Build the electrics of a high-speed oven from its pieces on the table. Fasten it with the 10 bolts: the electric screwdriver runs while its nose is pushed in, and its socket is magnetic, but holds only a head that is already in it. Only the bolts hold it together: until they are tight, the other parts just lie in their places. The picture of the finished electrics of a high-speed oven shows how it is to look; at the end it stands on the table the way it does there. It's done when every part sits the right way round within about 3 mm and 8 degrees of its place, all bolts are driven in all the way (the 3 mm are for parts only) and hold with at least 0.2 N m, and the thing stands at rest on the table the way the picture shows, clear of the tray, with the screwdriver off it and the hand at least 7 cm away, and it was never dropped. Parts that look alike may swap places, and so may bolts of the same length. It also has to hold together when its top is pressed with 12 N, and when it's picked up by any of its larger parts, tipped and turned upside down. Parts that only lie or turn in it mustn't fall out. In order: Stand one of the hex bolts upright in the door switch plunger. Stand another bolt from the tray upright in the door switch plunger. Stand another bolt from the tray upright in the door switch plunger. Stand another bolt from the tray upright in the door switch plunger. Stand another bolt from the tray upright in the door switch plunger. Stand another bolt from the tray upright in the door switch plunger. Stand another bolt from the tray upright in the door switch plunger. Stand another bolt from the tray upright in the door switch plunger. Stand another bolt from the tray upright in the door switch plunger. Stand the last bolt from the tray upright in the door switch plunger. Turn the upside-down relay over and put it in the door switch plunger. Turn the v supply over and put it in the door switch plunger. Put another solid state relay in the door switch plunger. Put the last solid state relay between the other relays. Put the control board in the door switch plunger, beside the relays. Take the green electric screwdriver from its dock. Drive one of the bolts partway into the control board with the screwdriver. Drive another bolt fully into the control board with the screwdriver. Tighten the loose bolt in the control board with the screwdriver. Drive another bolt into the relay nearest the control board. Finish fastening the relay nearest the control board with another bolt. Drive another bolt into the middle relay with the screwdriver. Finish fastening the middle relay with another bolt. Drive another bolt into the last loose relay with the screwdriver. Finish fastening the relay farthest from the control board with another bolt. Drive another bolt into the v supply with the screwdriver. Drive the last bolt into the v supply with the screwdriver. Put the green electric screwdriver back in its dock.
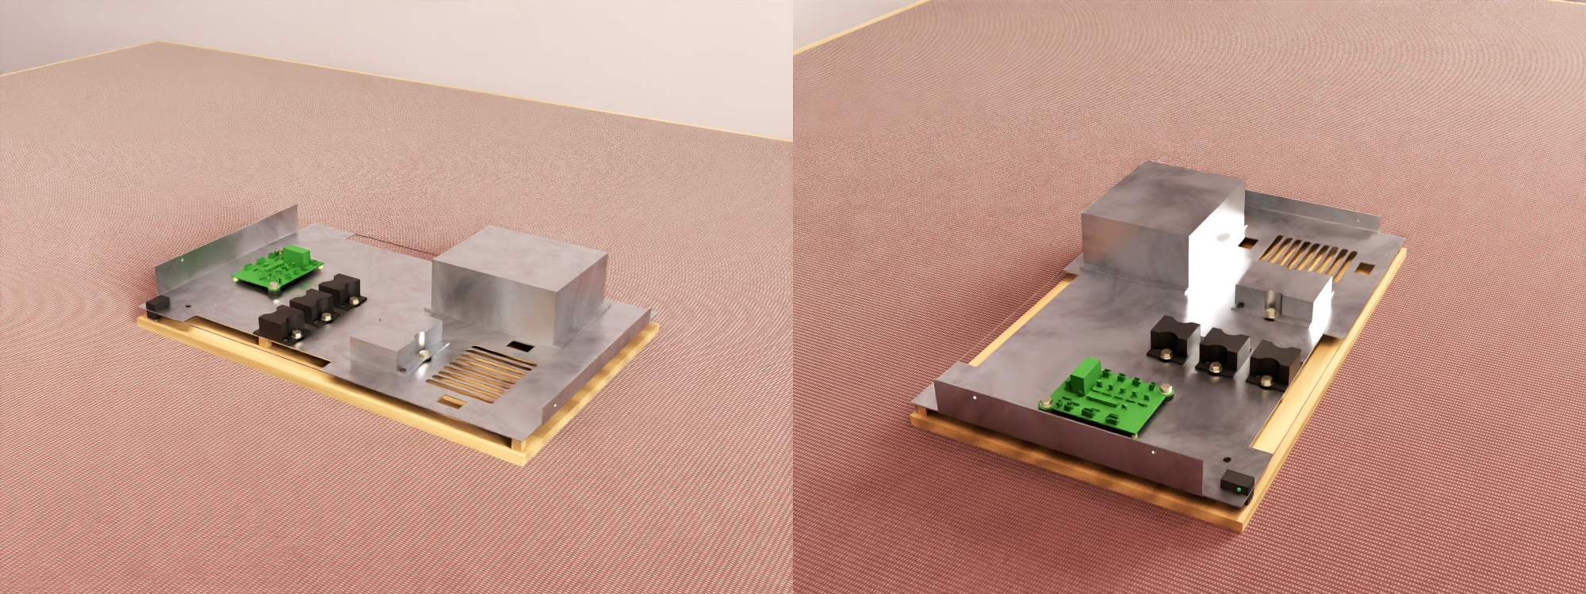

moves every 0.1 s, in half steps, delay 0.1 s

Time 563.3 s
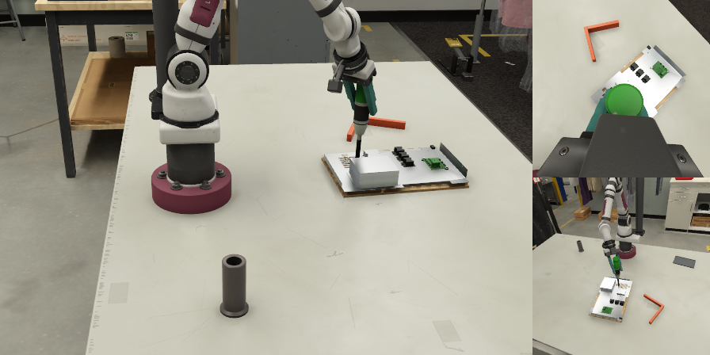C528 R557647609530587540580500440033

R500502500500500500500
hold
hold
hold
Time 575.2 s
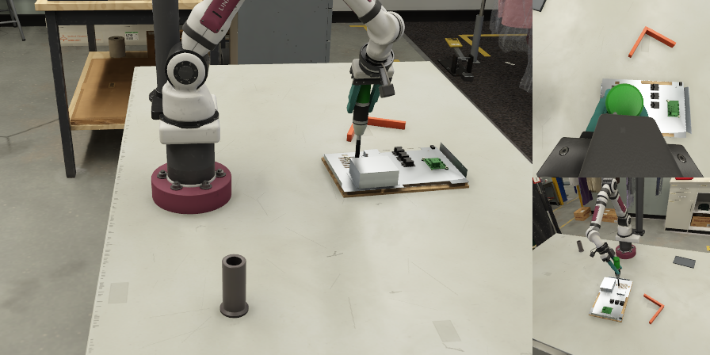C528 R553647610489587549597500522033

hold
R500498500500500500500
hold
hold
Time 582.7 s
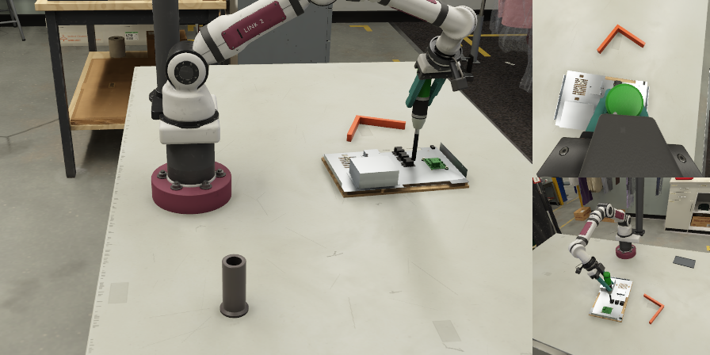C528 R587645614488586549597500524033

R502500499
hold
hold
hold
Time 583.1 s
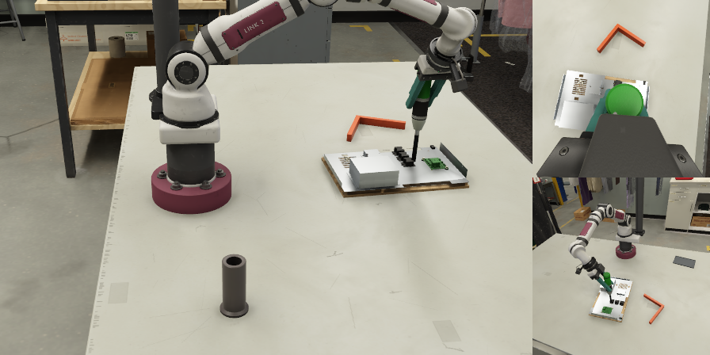C528 R587646614488586549597500524033

hold
hold
hold
R500500500
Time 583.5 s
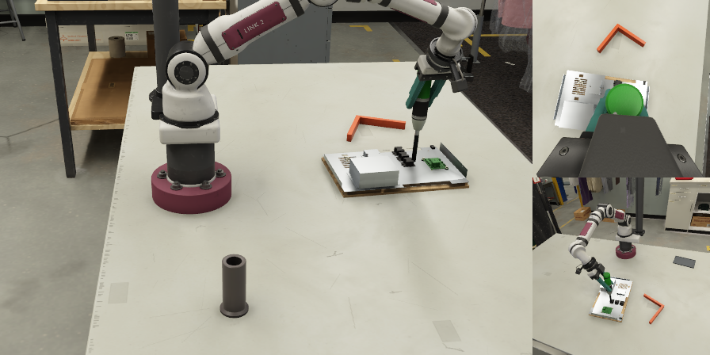C528 R587646614488586549597500524033

hold
R500502500
R500504500
R500504500
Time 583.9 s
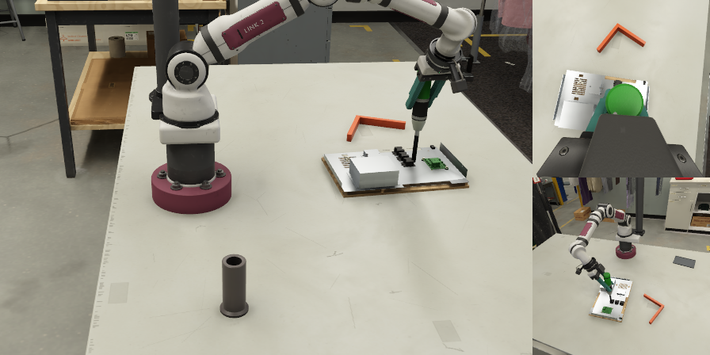C528 R587646614488586549597500524033

R500506500
R500508500
R500508500
R500508500
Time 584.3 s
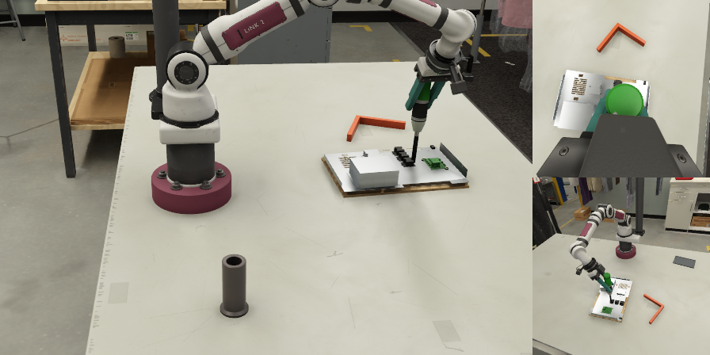C528 R587647614488586549597500524033

R500508500
hold
R501508502
hold
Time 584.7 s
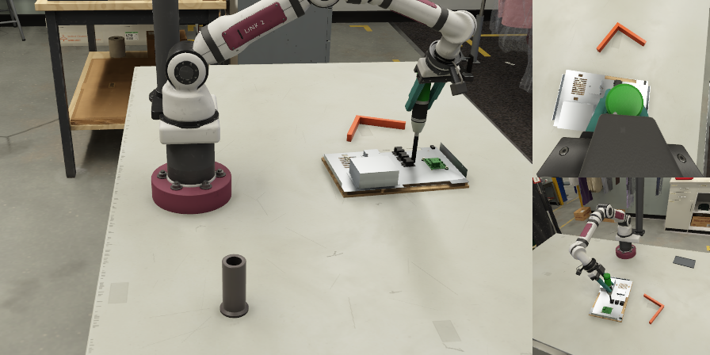C528 R587647614488586549597501524033

hold
R498506501
hold
hold
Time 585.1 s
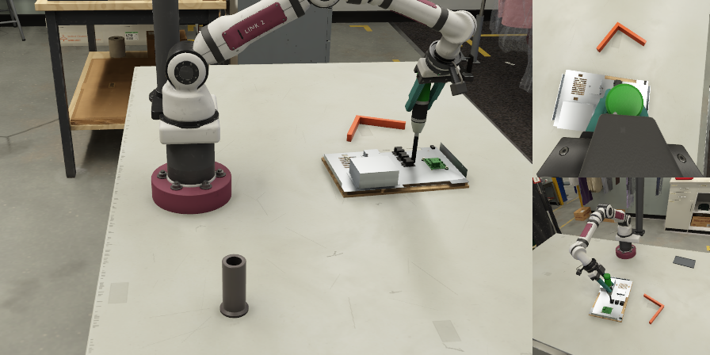C528 R587647614488587549597500524033

hold
hold
R500506500
hold
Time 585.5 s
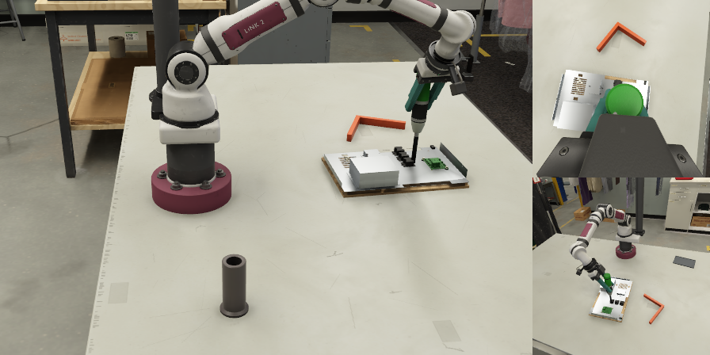C528 R587647614488587549597500524033

hold
hold
R500506500
hold
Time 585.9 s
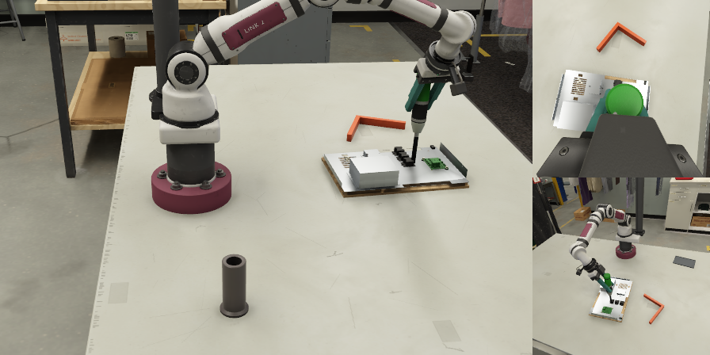C528 R587647614488586549597500524033

R500508500
hold
hold
hold
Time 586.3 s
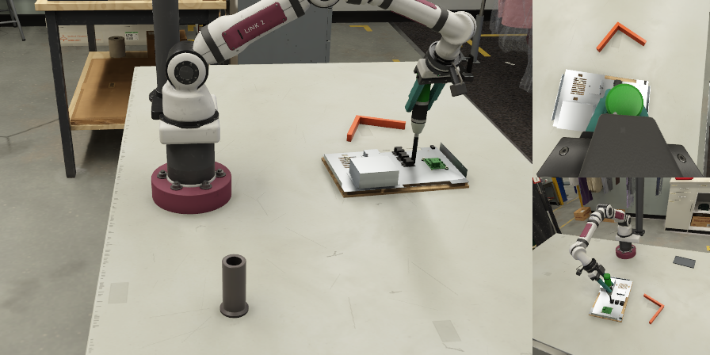C528 R587648614488586549597500524033

hold
hold
R500508500
hold
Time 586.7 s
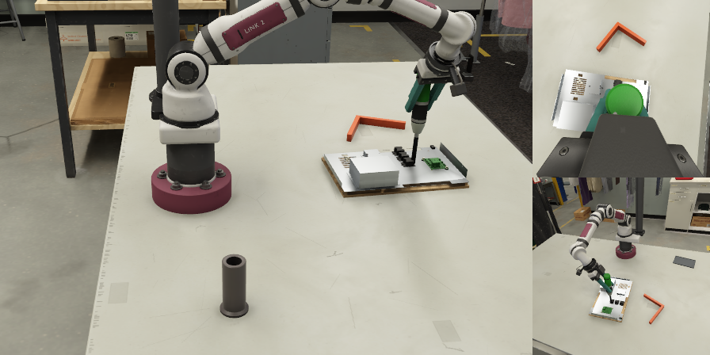C528 R587648614488586549597500524033

hold
hold
hold
hold
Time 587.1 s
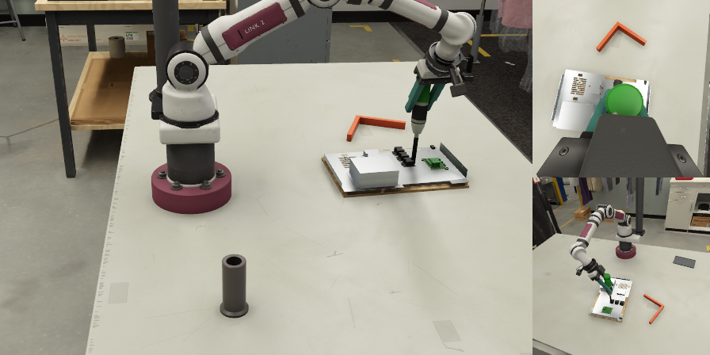C528 R587648614488586549597500524033

hold
hold
hold
hold
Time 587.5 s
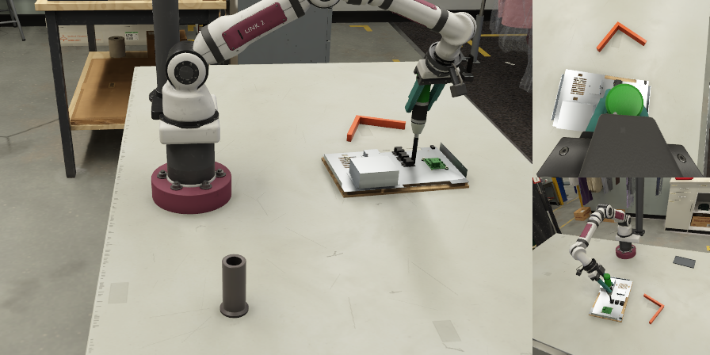C528 R587648614488586549597500524033

hold
hold
hold
hold
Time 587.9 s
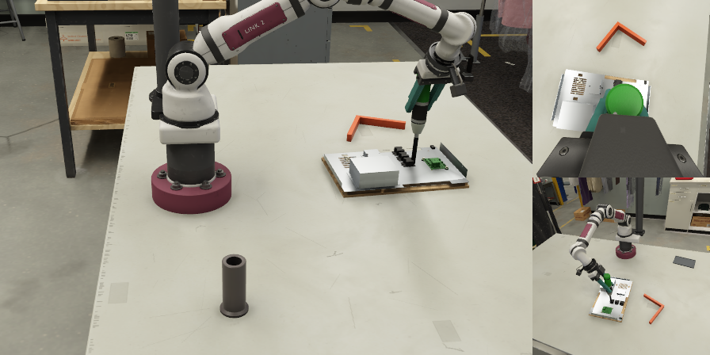C528 R587648614488586549597500524033

R500502500
R500494500
R500484500
R496472502
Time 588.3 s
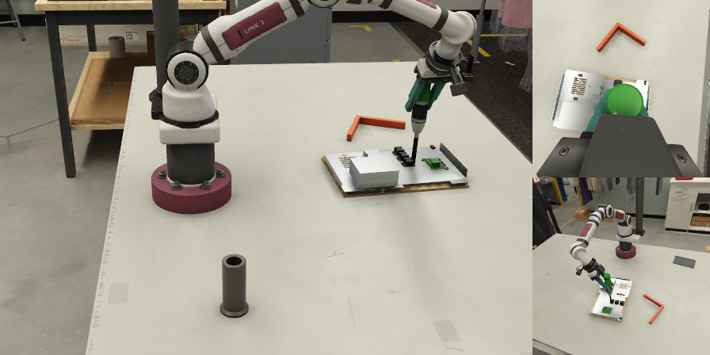C528 R587647614488586549597500524033

R482462504
R462464505
R441474507
R426486508
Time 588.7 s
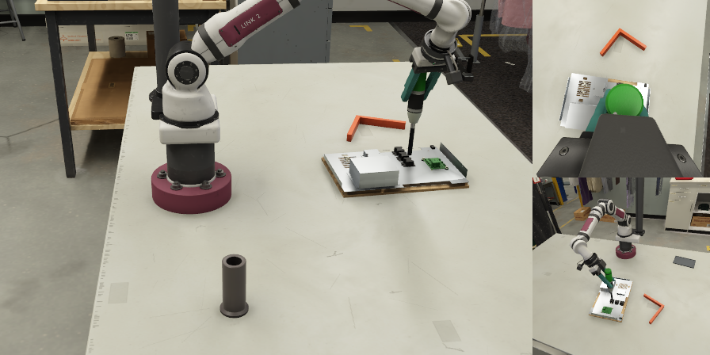C528 R579640616489587549597499523033

R413492510
R410496512
R412502513
R423506512
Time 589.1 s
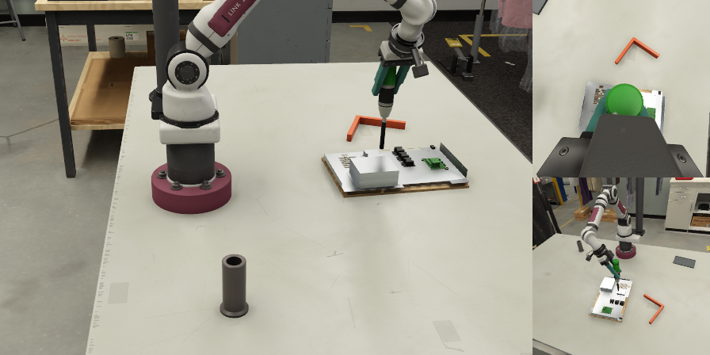C528 R563639618489586549597499523033

R444510508499498503500
R464514505
R483512502
R493510499
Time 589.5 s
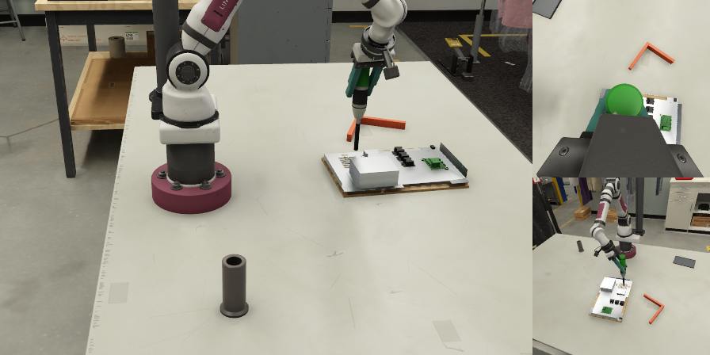C528 R552642619488587549597500524033

hold
hold
hold
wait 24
R500502500
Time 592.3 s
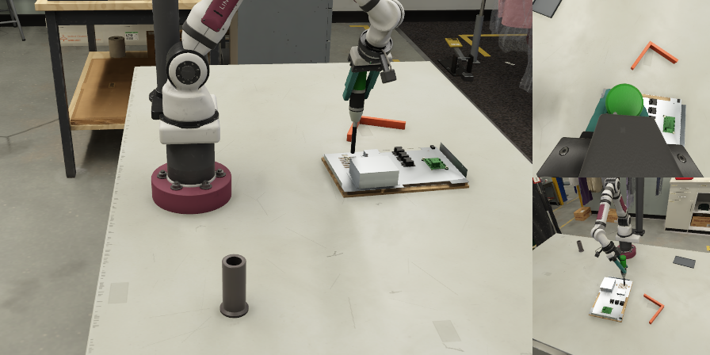C528 R552643619488587548597500524033

R500508500
R500512500500502500500
R502512499
R504510498500502500500
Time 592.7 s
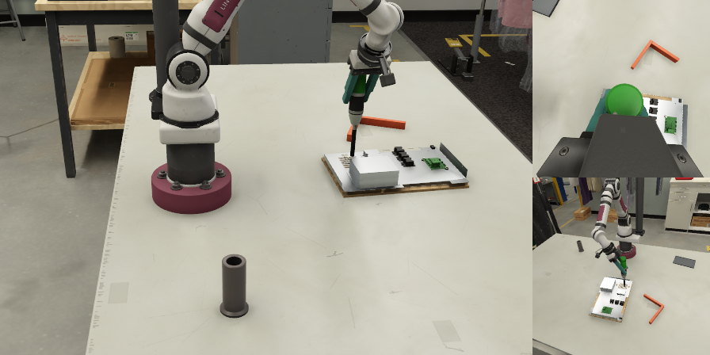C528 R552646619488587549597500523033

R504506498
hold
R496500500
hold
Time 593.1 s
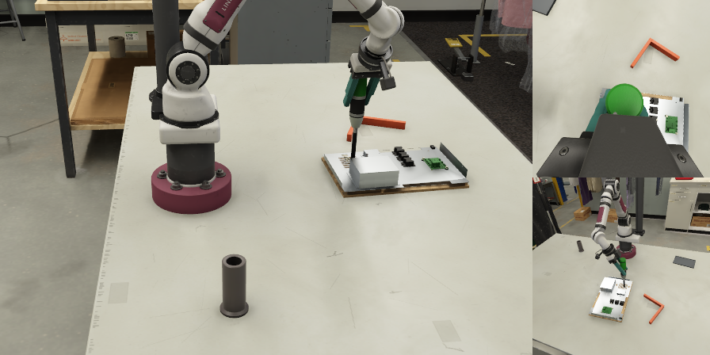C528 R552647619488586549597500523033

R499500503
R504500503
R498500501
R496500500502496499500
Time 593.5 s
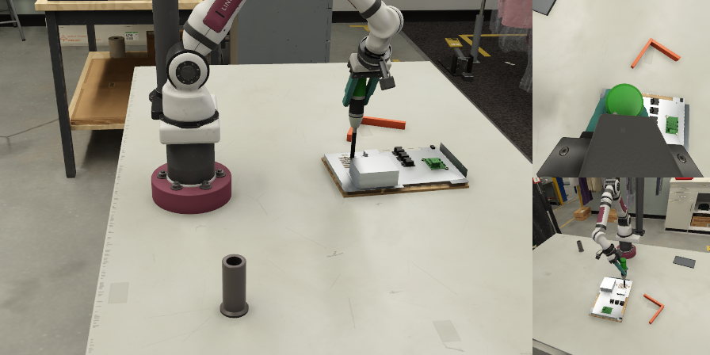C528 R552647619488587549597500523033

R499500498500482500500
R501500497500470500500
R499502498500466500500
R495500498500466500500
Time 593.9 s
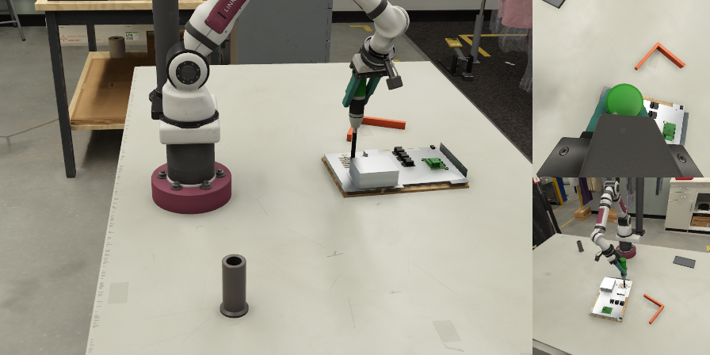C528 R551647619479587546591500540033

R495498498500466500500
R497498499500472500500
hold
hold
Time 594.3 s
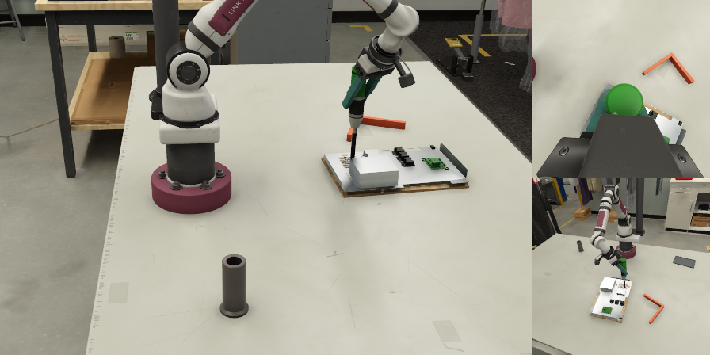C528 R551647619471587541582501557033

R500498500502500499500
hold
hold
hold
hold
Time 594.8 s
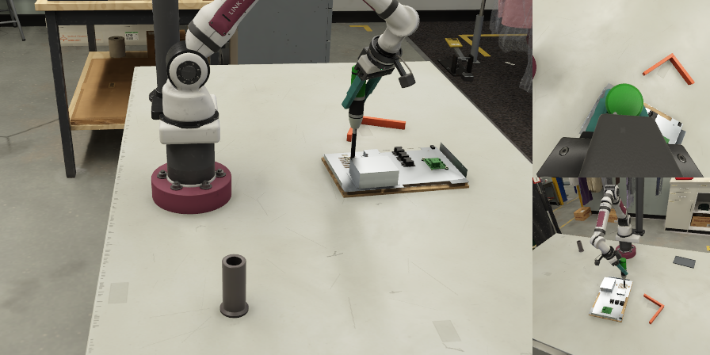C528 R551647619471587541582500557033

hold
hold
hold
hold
hold
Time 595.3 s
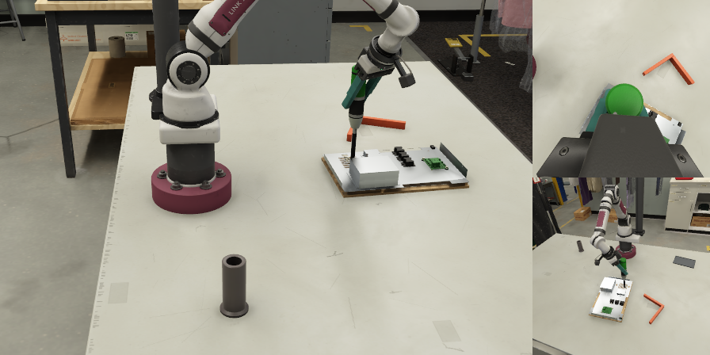C528 R551647619471587541582500557033

hold
hold
hold
hold
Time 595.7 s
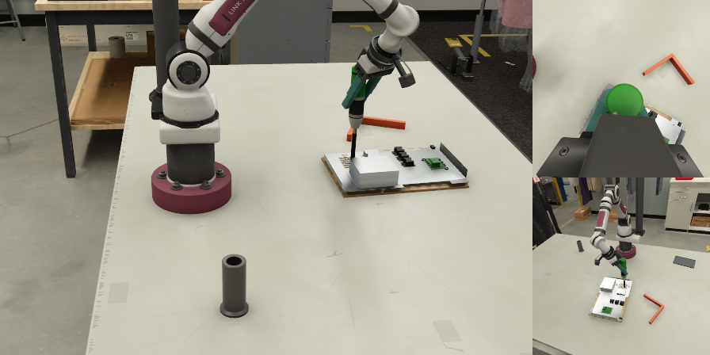C528 R551647619471587541582500557033

hold
hold
hold
hold
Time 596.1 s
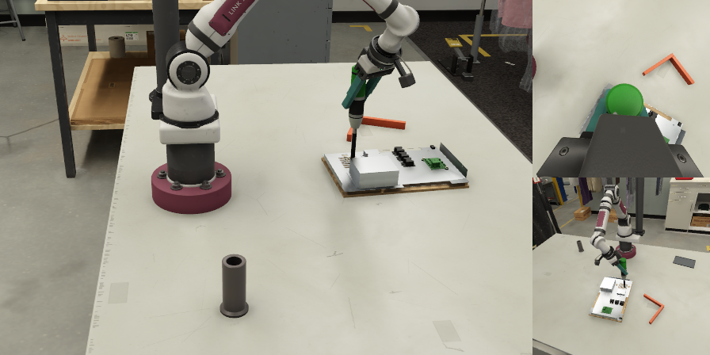C528 R551647619471587541582500557033

hold
hold
hold
R500494500
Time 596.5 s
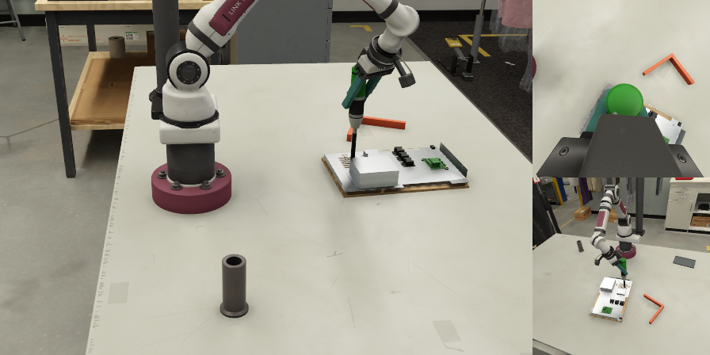C528 R551647619471587541582500557033

R500488500
R500478500
R505470497
R518468496
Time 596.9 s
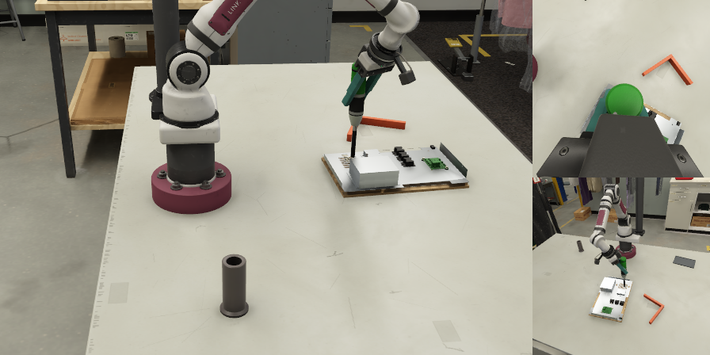C528 R551644619472587541582500557033

R535470494
R553478489
R568488484
R572494484
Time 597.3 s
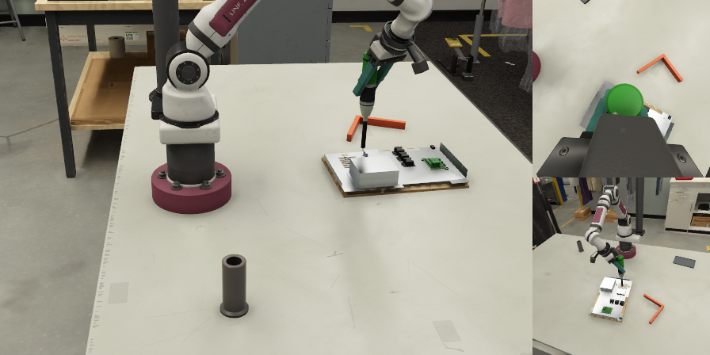C528 R560639617471586541582500557033

R572496487
R566500489
R557504489
R543510492
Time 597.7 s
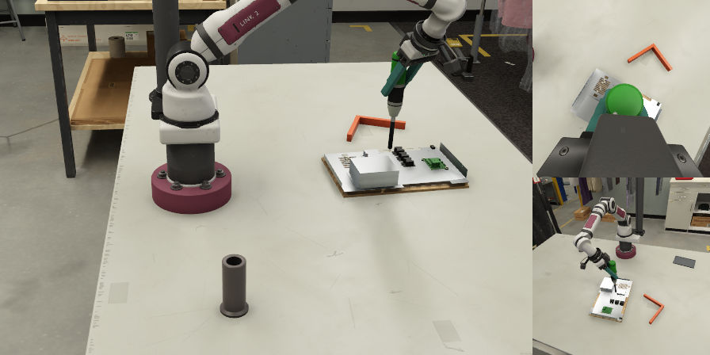C528 R574638614471586541582501558033

R527514495
R513514498
R505510497
R502504499
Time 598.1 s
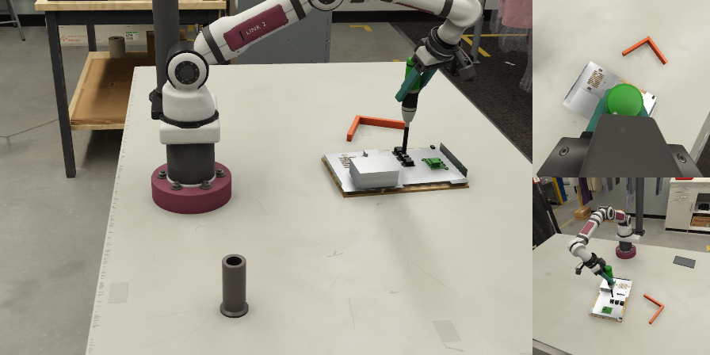C528 R579641613471586541582500557033

R500500500
hold
hold
hold
hold
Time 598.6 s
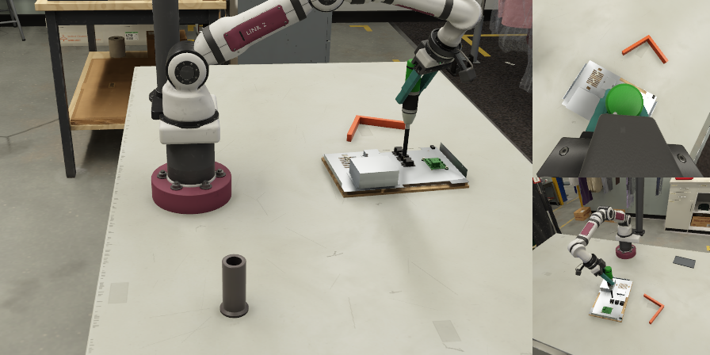C528 R579642613471586541582500557033

hold
hold
hold
hold
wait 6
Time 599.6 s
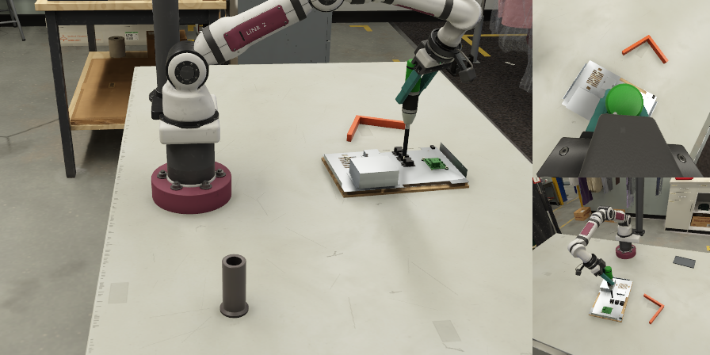C528 R579642613471586541582500557033

hold
hold
hold
hold
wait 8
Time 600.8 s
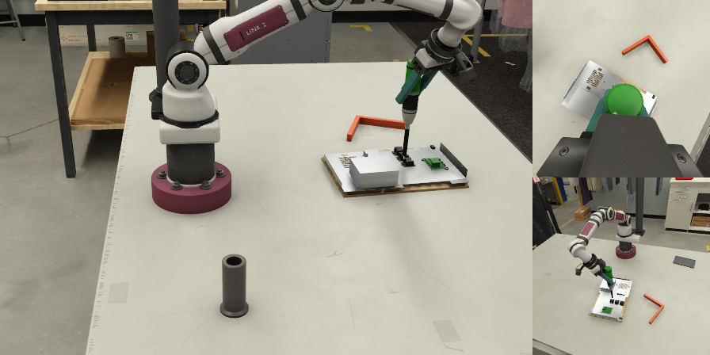C528 R579642613471586541582500557033

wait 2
R500500500
R500504500
R501508497
R500510496
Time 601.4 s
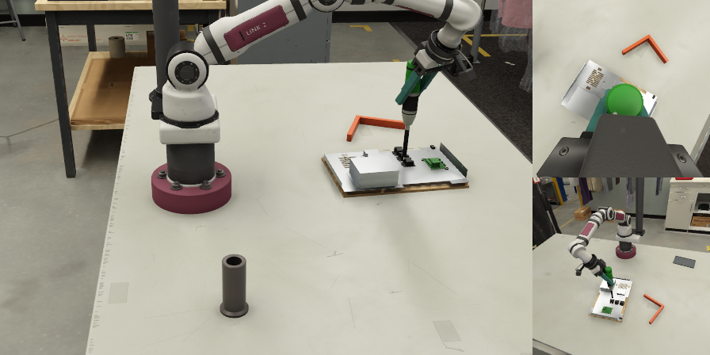C528 R579643613471586541582500557033

R499510498
R500508500
R500506500
R500504500
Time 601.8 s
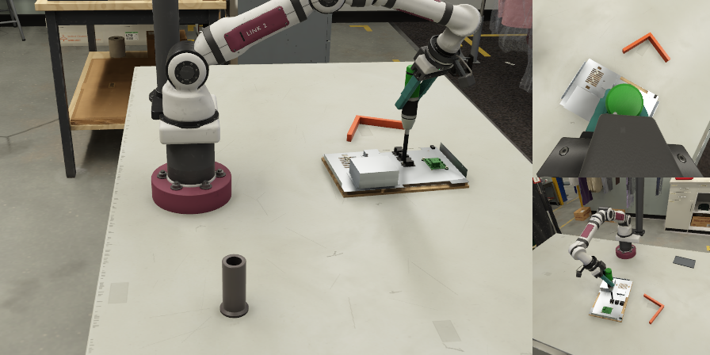C528 R579645613471586541582500557033

hold
R500500500
hold
hold
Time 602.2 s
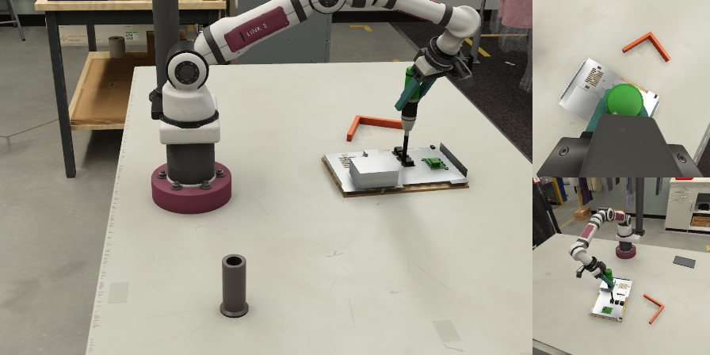C528 R579646613471586541582500557033

hold
hold
hold
hold
hold
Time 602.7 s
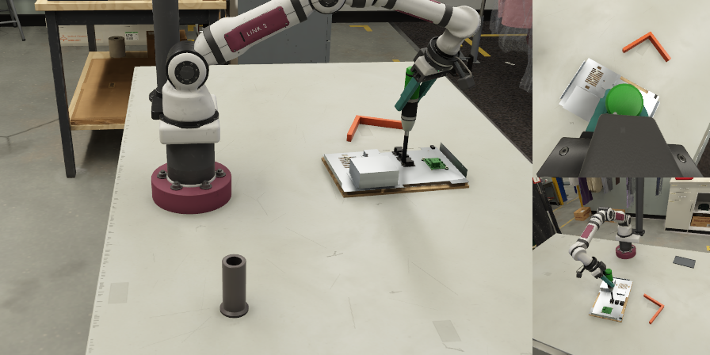C528 R579646613471586541582500557033

R500500500
hold
R500502500
R502504499
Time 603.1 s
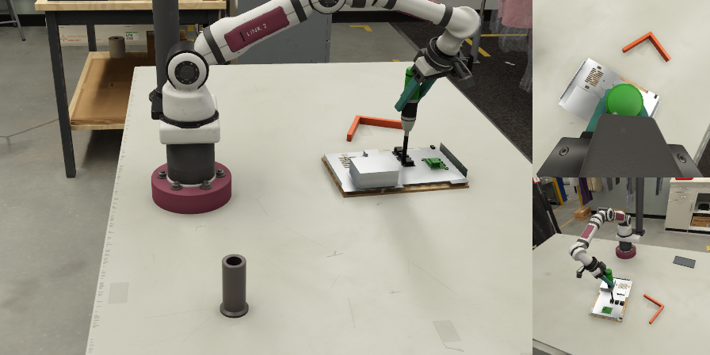C528 R579646613471586541582500557033

R502504499
R500506500
R500508500
R500508500
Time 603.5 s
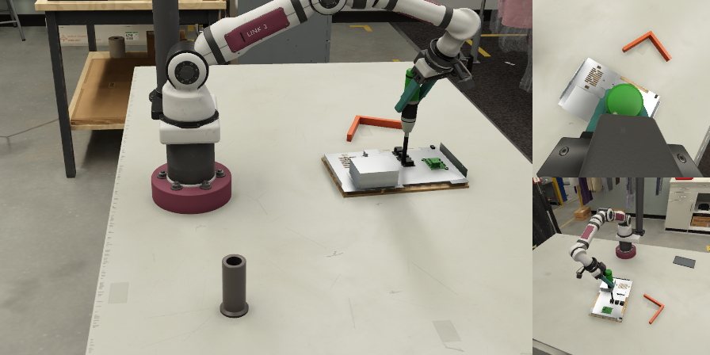C528 R579647613471586541582500557033

hold
R499508498
hold
hold
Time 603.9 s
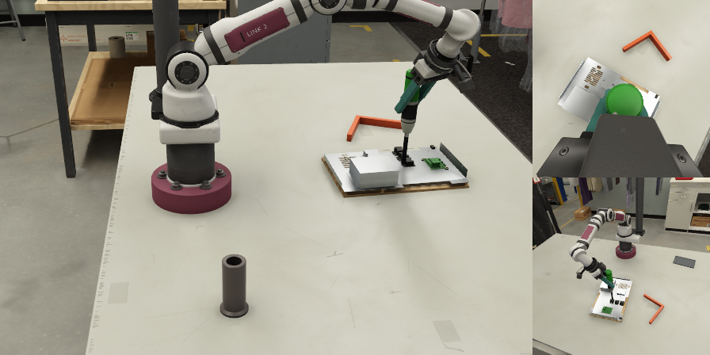C528 R579647613471586542582500557033

hold
hold
hold
R500506500
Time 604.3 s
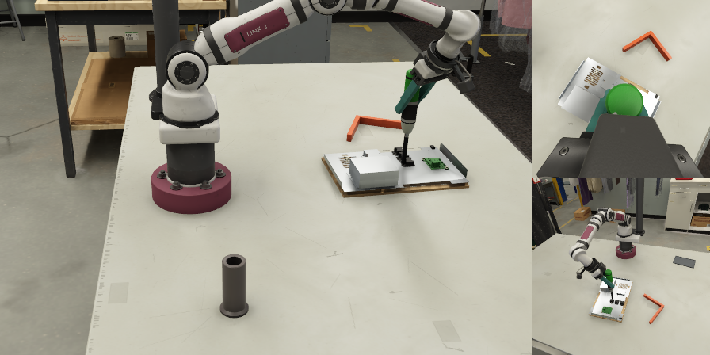C528 R579647612471586542582500557033

hold
hold
R500506500
hold
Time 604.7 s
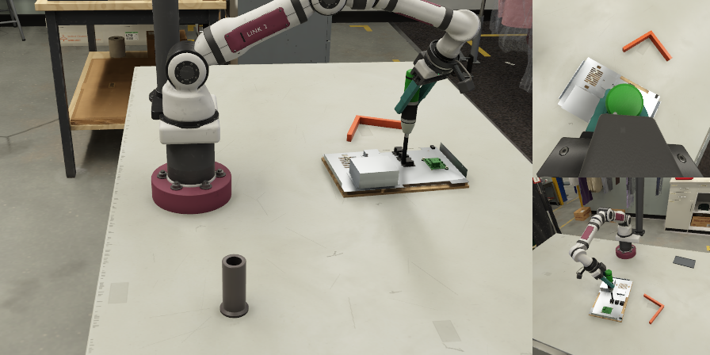C528 R579647613471586542582500557033

R500508500
hold
hold
hold
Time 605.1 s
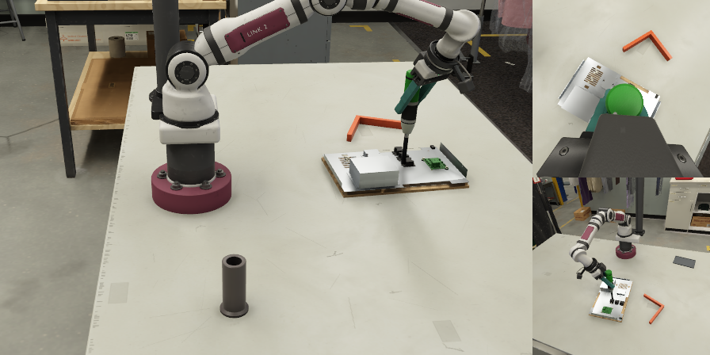C528 R579647613471586541582500557033

hold
hold
hold
R500506500
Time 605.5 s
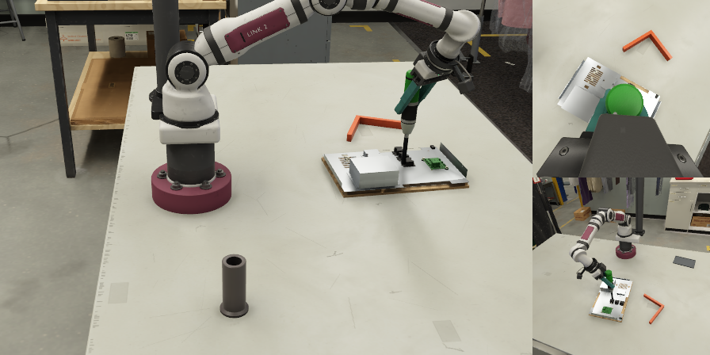C528 R579648613471586541582500557033

hold
hold
hold
hold
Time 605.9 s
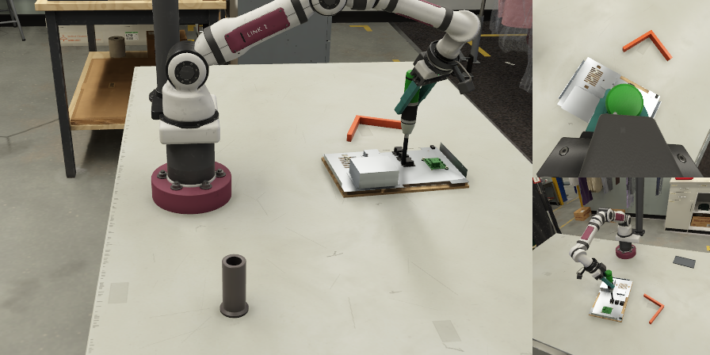C528 R579648613471586541582500557033

hold
R499508498
hold
hold
